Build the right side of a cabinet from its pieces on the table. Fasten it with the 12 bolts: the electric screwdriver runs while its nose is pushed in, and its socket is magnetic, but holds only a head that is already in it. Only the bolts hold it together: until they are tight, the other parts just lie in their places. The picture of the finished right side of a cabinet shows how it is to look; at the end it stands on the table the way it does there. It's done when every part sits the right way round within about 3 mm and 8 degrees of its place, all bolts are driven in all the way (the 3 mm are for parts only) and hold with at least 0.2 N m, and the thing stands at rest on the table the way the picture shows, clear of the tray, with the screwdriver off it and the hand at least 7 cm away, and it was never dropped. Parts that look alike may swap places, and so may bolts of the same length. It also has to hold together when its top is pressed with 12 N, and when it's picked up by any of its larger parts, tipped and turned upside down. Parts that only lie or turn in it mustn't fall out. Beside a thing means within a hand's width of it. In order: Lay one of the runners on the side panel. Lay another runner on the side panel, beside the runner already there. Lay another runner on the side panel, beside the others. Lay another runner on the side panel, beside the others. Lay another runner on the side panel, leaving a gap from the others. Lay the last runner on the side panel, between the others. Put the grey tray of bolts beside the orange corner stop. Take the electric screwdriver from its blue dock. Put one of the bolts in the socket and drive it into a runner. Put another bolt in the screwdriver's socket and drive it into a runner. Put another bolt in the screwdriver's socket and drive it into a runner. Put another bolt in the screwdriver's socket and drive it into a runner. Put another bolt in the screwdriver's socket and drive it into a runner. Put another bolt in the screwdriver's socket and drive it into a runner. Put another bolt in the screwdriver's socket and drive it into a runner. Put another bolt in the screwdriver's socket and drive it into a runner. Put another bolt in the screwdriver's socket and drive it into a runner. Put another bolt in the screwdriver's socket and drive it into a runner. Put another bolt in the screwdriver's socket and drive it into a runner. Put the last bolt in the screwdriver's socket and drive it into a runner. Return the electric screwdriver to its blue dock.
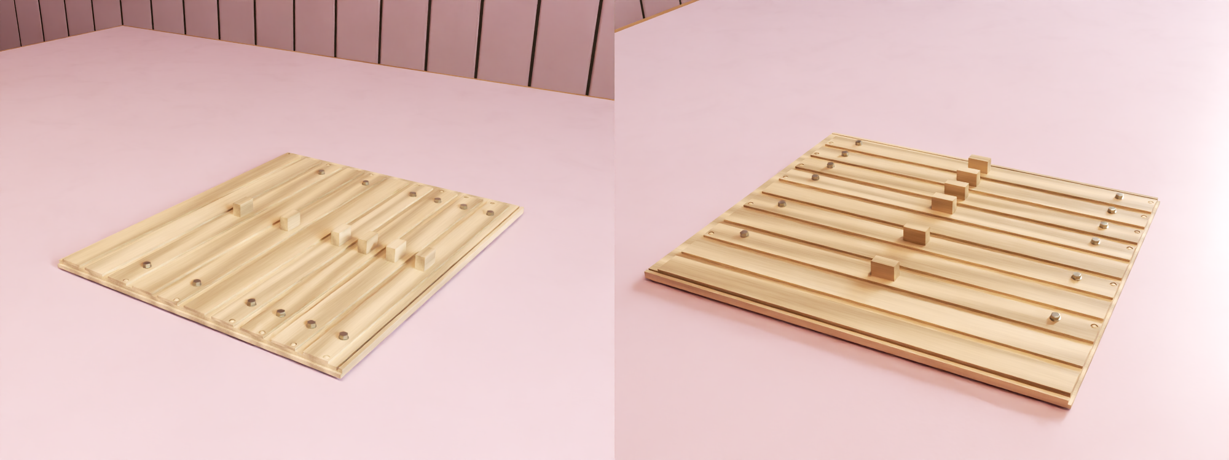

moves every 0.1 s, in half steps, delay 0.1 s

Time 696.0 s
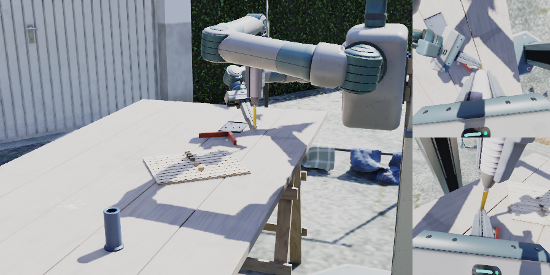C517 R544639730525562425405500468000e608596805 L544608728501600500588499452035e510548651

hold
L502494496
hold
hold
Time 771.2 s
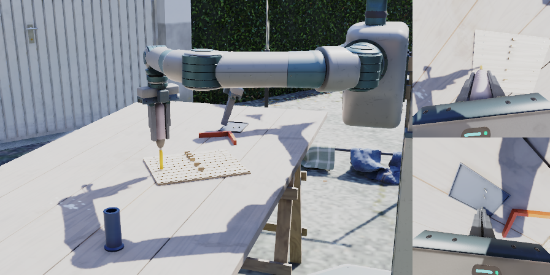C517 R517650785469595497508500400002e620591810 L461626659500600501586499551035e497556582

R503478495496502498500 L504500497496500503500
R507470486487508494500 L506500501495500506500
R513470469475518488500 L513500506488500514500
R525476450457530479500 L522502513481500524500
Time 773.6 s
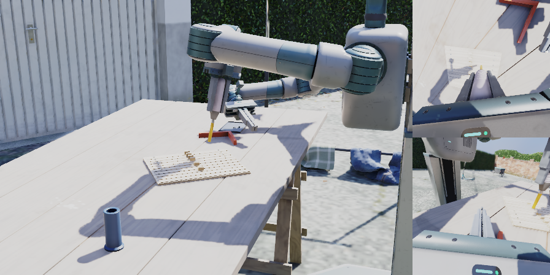C517 R545639729531531410406500467002e608610799 L508613699481597485584524549035e501544627

L606464579514500485500
L606462579512500484500
L606462579512500484500
L604464578512500484500
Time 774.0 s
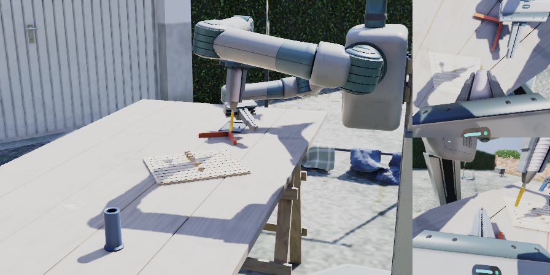C517 R545639729531531410406500467002e608610799 L526607713490599492586512550035e505543638

L595468569512500486500
L574480553510500489500
L550490534508500493500
L525500517
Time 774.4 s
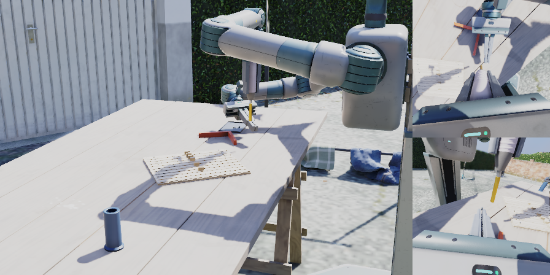C517 R545639729531531410406500467002e608610799 L542603726499600498586502551035e510542649

L511504505
L504504500
L504502497
L502500496
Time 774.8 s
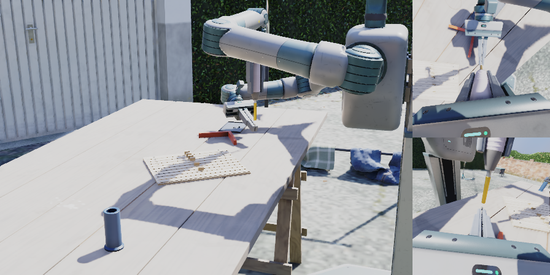C517 R545639729531531410406500467002e608610799 L545603728500600500586500551035e511543651

hold
hold
hold
hold
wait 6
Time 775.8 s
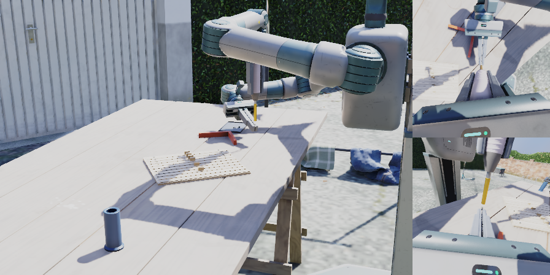C517 R545639729531531410406500467002e608610799 L545604728500600500586500551035e510544651

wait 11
L501500498
R501498498 L501506498
R498498499 L502512496
L502516496
L502514496
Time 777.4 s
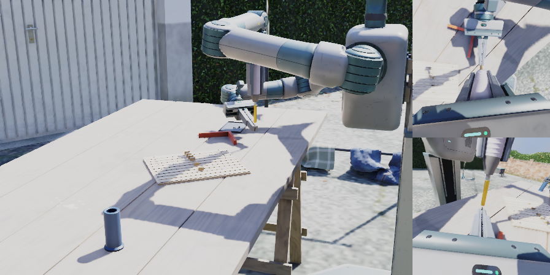C517 R545639729531531410406500467002e608610799 L545606728500600500586500551035e510545651

L500508496
L502502496
L502502496
L502502496
hold
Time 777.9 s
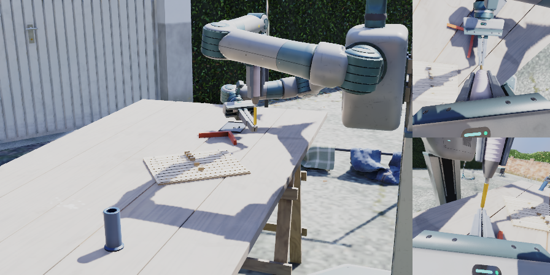C517 R545639729531531410406500467002e608610799 L545608728500600501586500551035e510546651

R502494496
R503492495
hold
R503494495
R502496496502500501500
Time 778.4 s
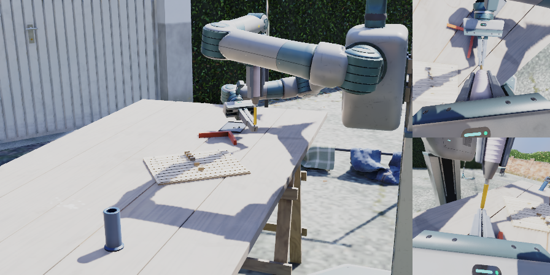C517 R545639728531531410406500467002e608610799 L545608728500600501586499551035e510546651

R501496498510500503500
R500494500515500505500
R500494504521500506500
R500494504521500506500
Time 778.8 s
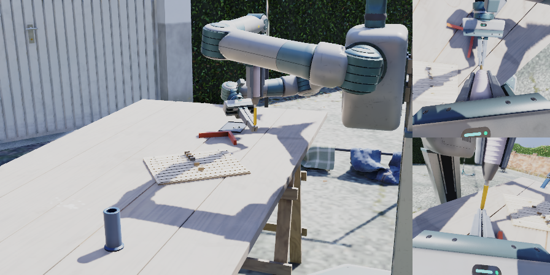C517 R545639728530537412406500467002e608609800 L545608728500600500586500551035e510546651

R500494504520500505500
R501496503515500505500 L502498496
R499496502511500505500
hold
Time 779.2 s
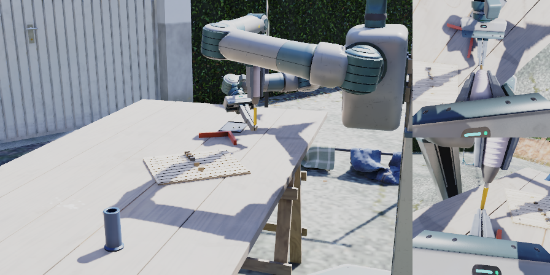C517 R545639729529549417406500467002e609605802 L545608728500600501586499551035e510546651

hold
hold
hold
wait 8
L502498496498476499500
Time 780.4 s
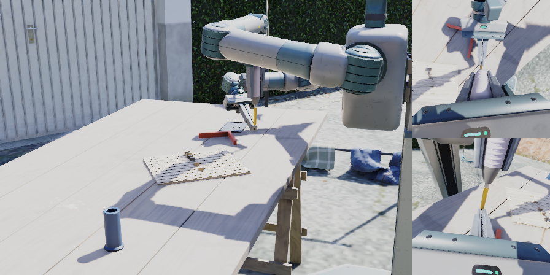C517 R544639729528550418406499467002e609604802 L545608728500600501586500551035e510546651

R504496497 L504498497498442499500
L504498497498408499500
L504498497500394500500
R502496496 L502498496500434500500
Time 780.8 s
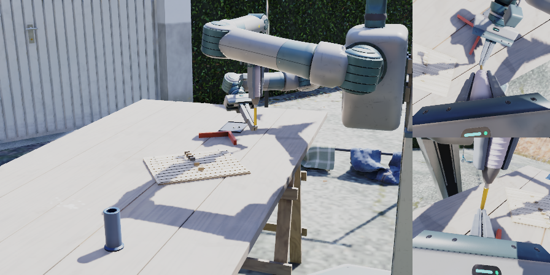C517 R545639729528550418406499467001e609604802 L545608728500600501564500577035e510545651

L500498496500504500500
L500498496500568500500
L499496497500602500500
L501496498500612500500
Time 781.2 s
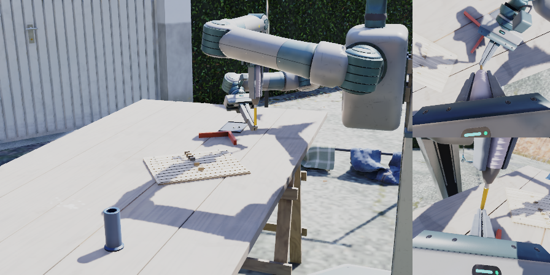C517 R545639729528550418406499467002e609604802 L545608728500600500566500575035e510544651

L501496498500614500500
L501496498500612500500
L499496497500612500500
L499496497502578501500
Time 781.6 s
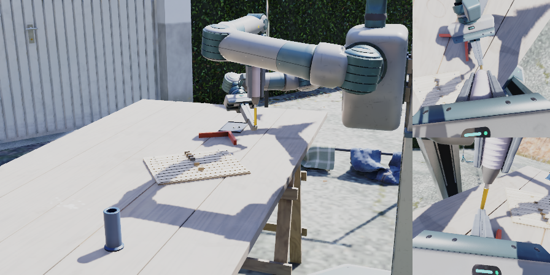C517 R545639729528550418406499467000e609604802 L545608728501600500598499519035e510547651

L501496498502524501500
L501496498502486501500
hold
hold
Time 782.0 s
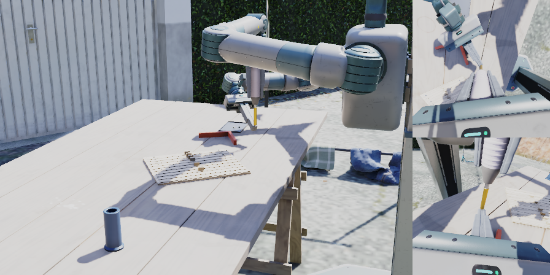C517 R545639729528550418406499467000e609604802 L545608728501600500600499502035e510548651

L501494498502496501500
hold
hold
hold
